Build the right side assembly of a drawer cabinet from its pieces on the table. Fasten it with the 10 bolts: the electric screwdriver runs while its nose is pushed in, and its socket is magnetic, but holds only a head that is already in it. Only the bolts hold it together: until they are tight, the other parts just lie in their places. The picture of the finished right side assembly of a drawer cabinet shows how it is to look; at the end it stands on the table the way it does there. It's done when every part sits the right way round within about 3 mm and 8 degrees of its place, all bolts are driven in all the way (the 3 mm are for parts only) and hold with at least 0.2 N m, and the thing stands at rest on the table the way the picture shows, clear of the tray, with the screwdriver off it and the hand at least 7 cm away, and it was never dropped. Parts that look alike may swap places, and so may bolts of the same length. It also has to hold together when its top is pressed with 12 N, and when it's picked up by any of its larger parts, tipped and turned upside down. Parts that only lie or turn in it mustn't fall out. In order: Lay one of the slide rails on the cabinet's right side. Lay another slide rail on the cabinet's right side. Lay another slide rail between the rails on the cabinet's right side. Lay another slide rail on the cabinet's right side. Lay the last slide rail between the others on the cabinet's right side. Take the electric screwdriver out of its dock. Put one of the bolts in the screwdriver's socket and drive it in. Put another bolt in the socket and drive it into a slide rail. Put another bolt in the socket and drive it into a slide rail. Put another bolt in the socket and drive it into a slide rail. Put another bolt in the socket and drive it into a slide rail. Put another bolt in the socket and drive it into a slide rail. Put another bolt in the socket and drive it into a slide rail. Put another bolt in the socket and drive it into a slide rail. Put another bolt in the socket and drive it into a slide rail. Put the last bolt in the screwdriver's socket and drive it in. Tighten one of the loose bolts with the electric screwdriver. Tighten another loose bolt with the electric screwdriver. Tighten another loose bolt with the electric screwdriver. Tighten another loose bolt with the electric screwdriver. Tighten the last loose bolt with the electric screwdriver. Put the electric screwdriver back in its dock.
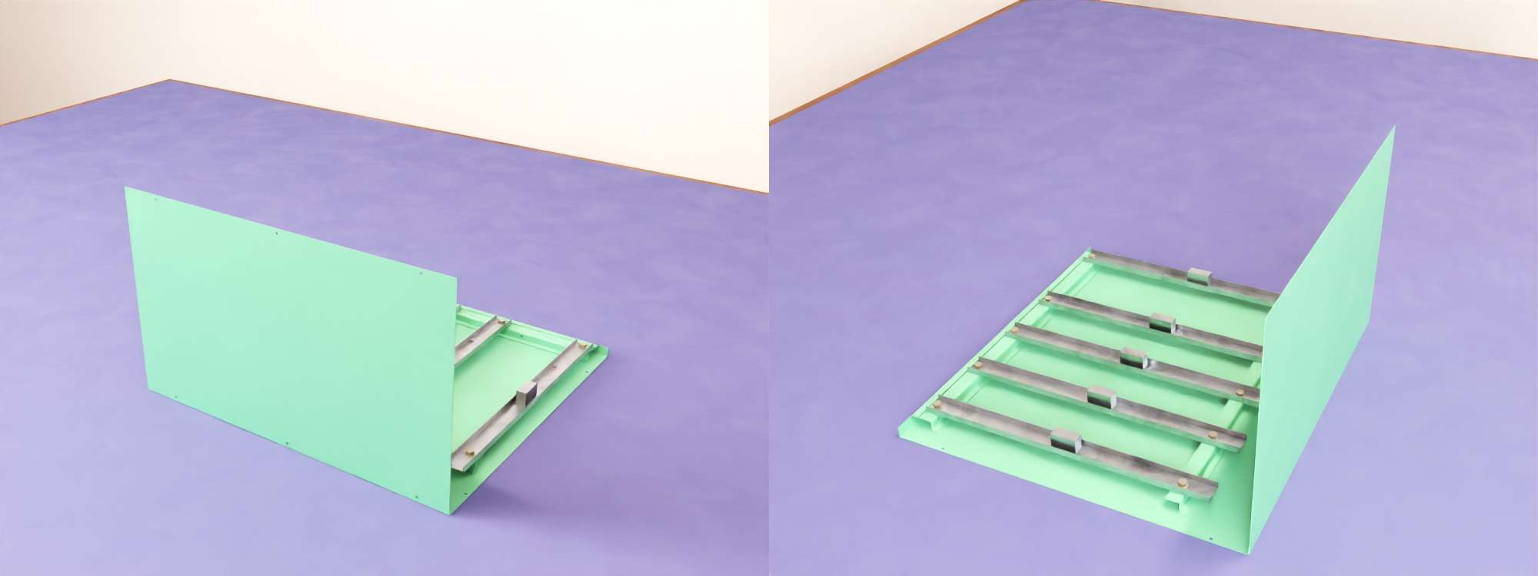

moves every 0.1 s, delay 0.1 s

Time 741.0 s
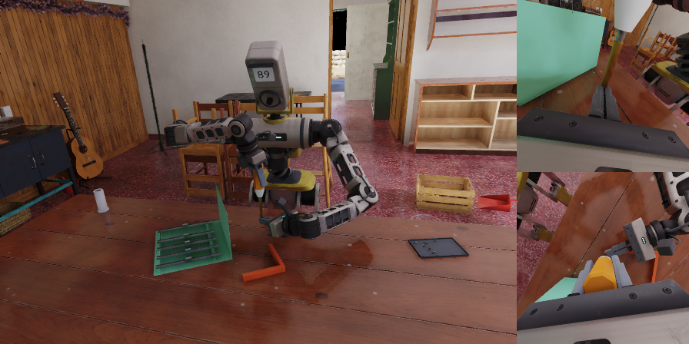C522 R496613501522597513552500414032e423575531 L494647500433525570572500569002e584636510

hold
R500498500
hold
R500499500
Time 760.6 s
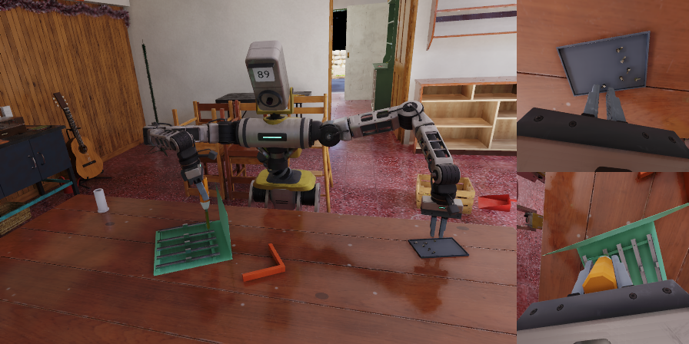C522 R446628510526596504516499401032e390583567 L638660481500600501407500536014e634572544

hold
hold
hold
hold
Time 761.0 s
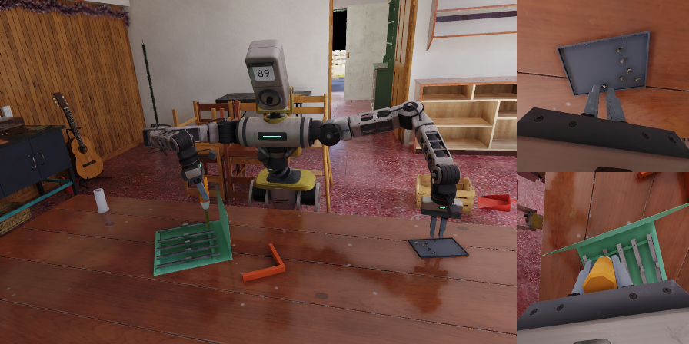C522 R446628510526597504516499401032e390584566 L638660481500600501407500536014e635572544

hold
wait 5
R500501500
R500502500
hold
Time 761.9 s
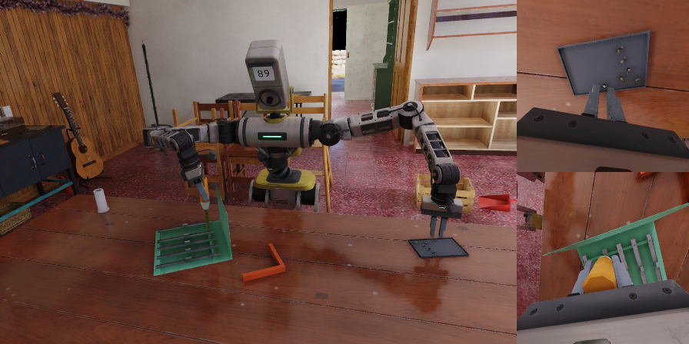C522 R446628510526597504516499401032e389584566 L638660481500600501407500536014e635572544

R500500500
R500501500
R500502500
R500501500
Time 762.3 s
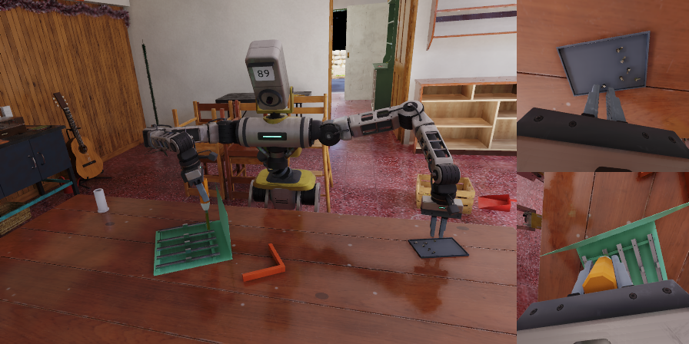C522 R446629510526597504516499401032e389585566 L638659481500600501407500536014e635572544

R500500500
R500501500
R500501500
R500501500
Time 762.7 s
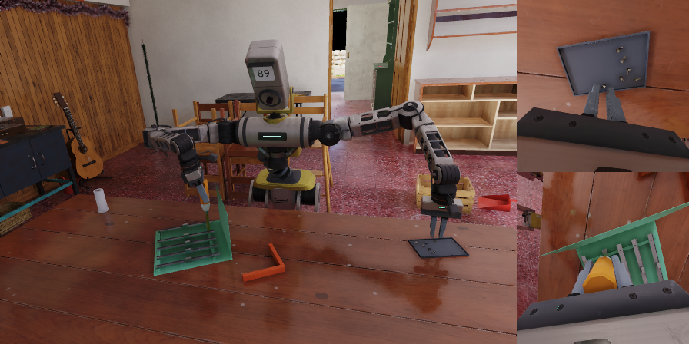C522 R446630510526596504516499401032e389585566 L638659481500600501407500536014e635572544

hold
R499501500
R500499500
hold
hold
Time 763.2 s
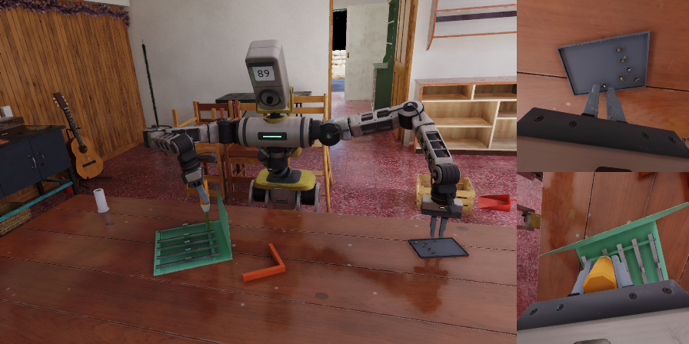C522 R446630510526596504516499401032e389585566 L638660481500600501407500536014e635572544

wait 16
R499497500
R498495499
R498495499
R500497500
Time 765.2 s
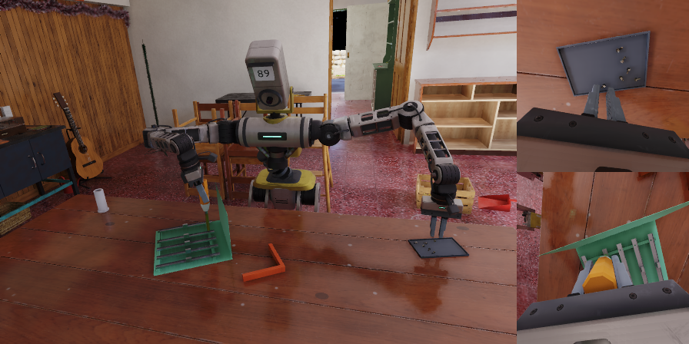C522 R446629510526597504516499401032e389585566 L638660481500600501407500536014e635572544

hold
hold
hold
hold
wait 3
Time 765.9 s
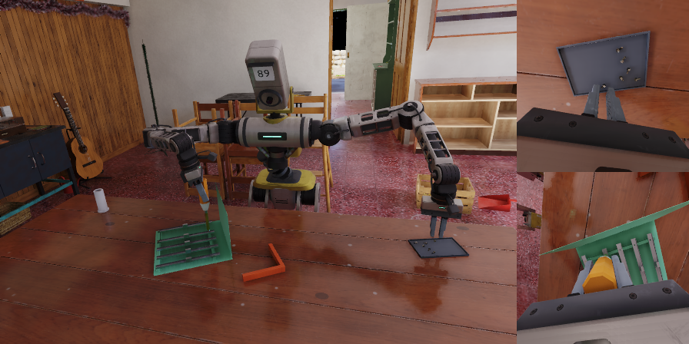C522 R446629510526597504516499401032e389585566 L638660481500600501407500536014e635572544

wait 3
R500500500
R500502500
hold
hold
R500500500
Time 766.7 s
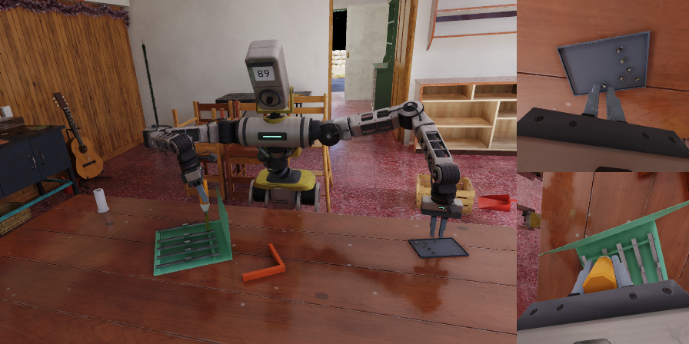C522 R446630510526596504516499401032e389585566 L638660481500600501407500536014e635572544

R500501500
hold
R500500500
R500501500
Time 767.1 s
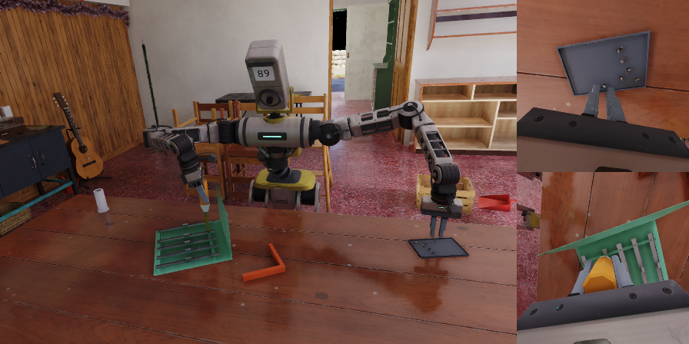C522 R446630510526596504516499401032e389585566 L638660481500600501407500536014e635572544

hold
hold
R500500501
hold
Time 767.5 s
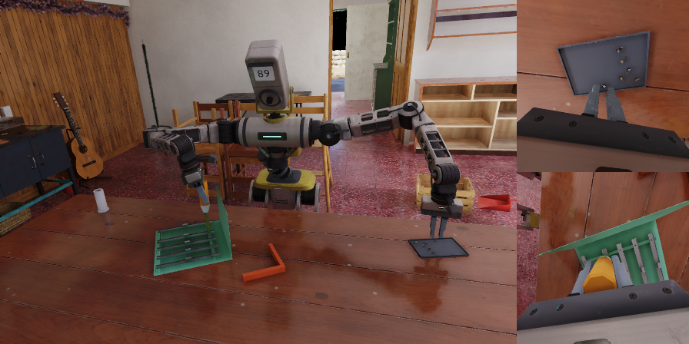C522 R446631510526596504516499401032e389585566 L638660481500600501407500536014e635572544

R500501500
hold
R500500500
R500500500
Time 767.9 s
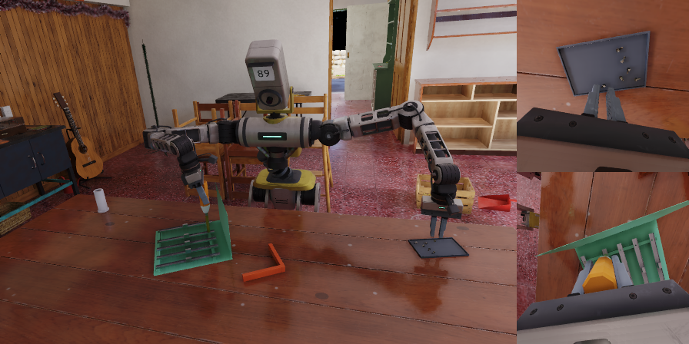C522 R446631510526597504516500401032e389586566 L638659481500600501407500536014e635572544

R500501500
R500499500
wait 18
R501499500
hold
R502499500
hold
hold
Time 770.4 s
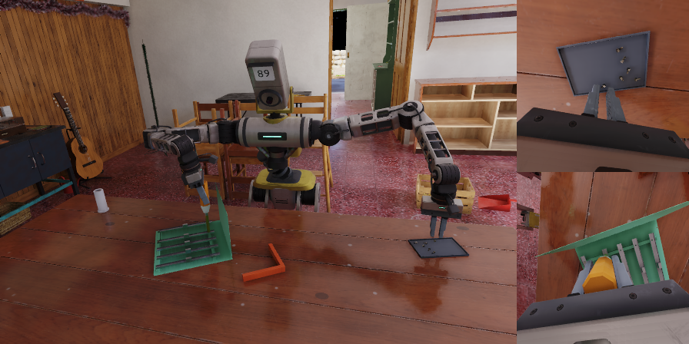C522 R446631510525597504516500401032e389586566 L638659481500600501407500536014e635572544

hold
hold
Re500507500
hold
hold
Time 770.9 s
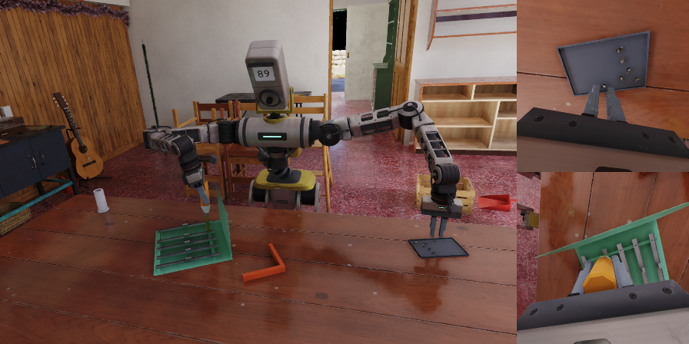C522 R446631510525597504516500401032e390587566 L638660481500600501407500536014e634573545

hold
hold
hold
hold
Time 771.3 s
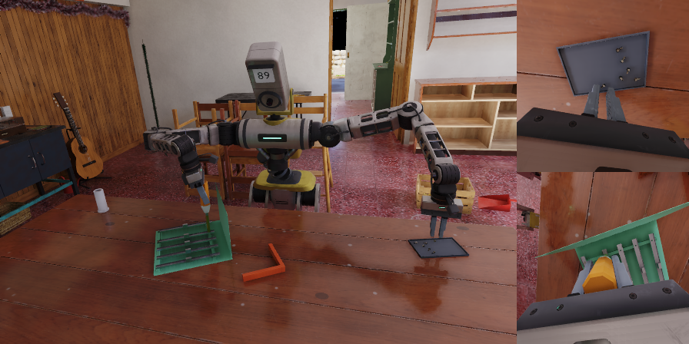C522 R446631510525597504516500401032e390587566 L638659481500600501407500536014e634573545

hold
hold
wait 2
R500500499
R499500499
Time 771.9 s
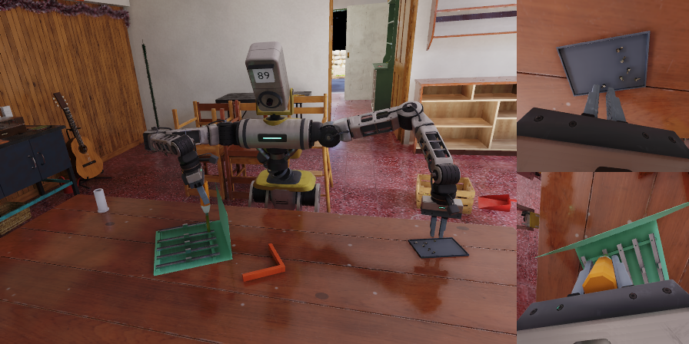C522 R446631510525597504516500401032e390587566 L638659481500600501407500536014e634573545

hold
R499500499
hold
hold
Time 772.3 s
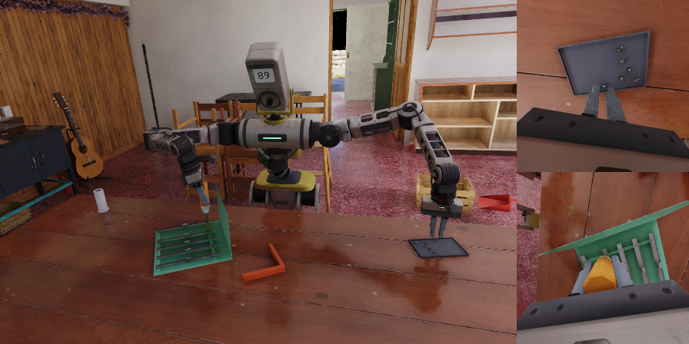C522 R446631510526596504516500401032e390587566 L638659481500600501407500536014e634573545

hold
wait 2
Re500506500
hold
hold
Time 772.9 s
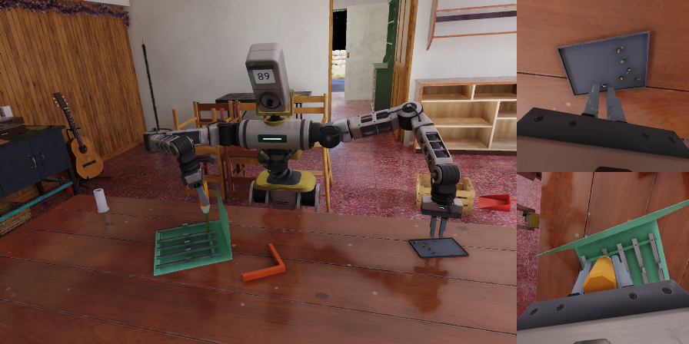C522 R446631510526596504516500401032e390588566 L638660481500600501407500536014e634573545

hold
hold
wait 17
R500501500
R500503501
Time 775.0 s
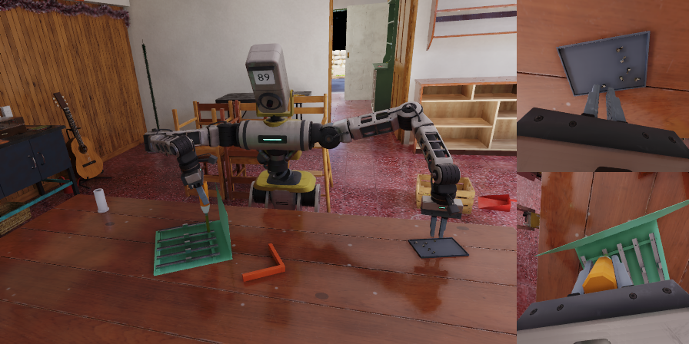C522 R446631510526596504516500401032e390589566 L638659481500600501407500536014e634573545

R500505501
R500506500
R500506500
hold
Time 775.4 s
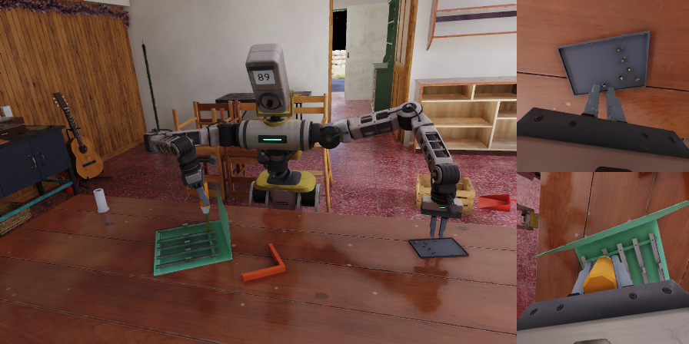C522 R446632510526597504516500401032e389589566 L638659481500600501407500536014e634573545

hold
hold
hold
hold
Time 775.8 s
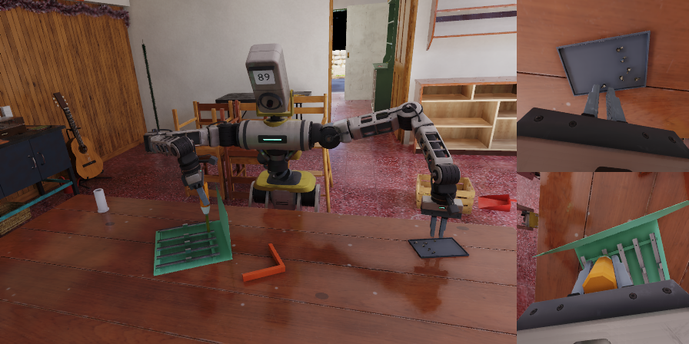C522 R446632510526597504516500401032e389589566 L638660481500600501407500536014e634573545

R500505500
hold
hold
hold
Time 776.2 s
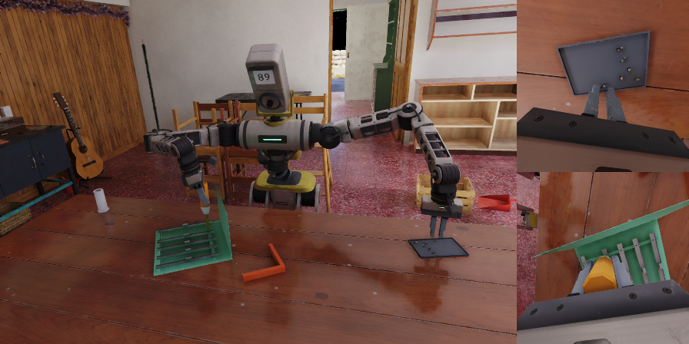C522 R446633510526597504516500401032e389589566 L638660481500600501407500536014e634573545

hold
hold
R500505500
hold
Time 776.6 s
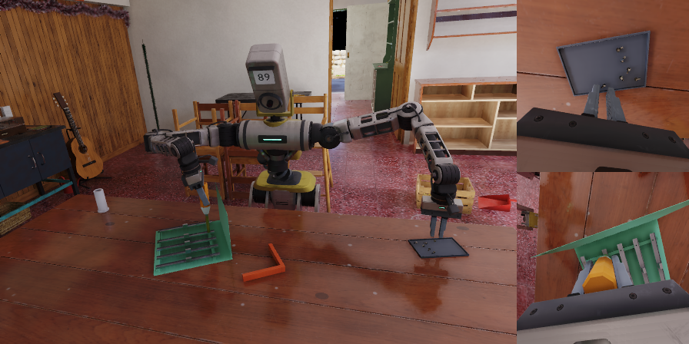C522 R446633510526597504516500401032e389589566 L638660481500600501407500536014e634573545

hold
hold
hold
hold
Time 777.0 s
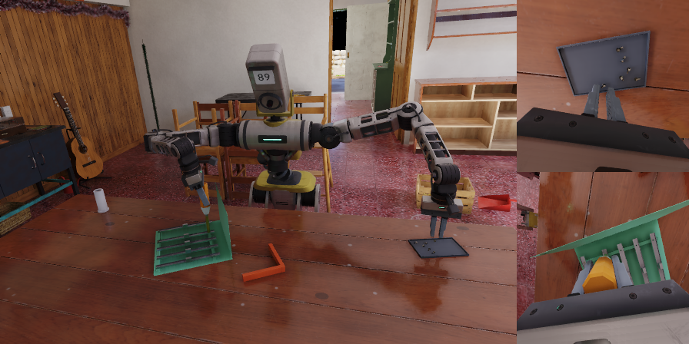C522 R446633510526597504516500401032e389590566 L638659481500600501407500536014e634573545

R500505500
hold
hold
hold
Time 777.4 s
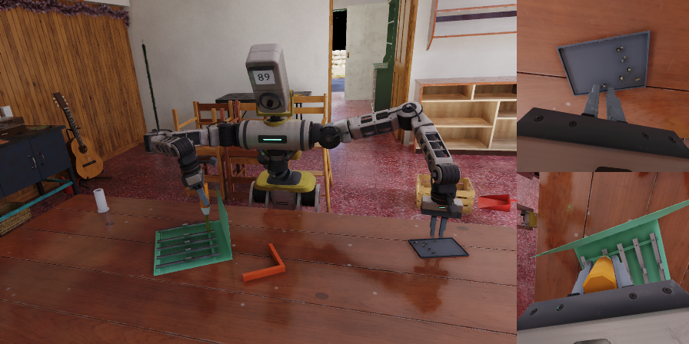C522 R446633510526597504516500401032e389590566 L638659481500600501407500536014e634573545

hold
hold
hold
hold
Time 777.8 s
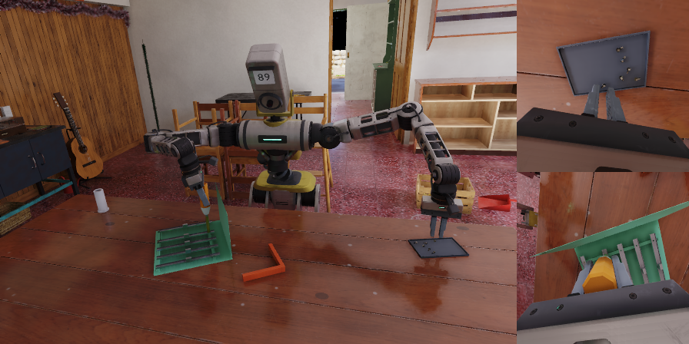C522 R446633510526597504517500401032e389590566 L638659481500600501407500536014e634573545

R500501500
R500498500
R500498500
hold
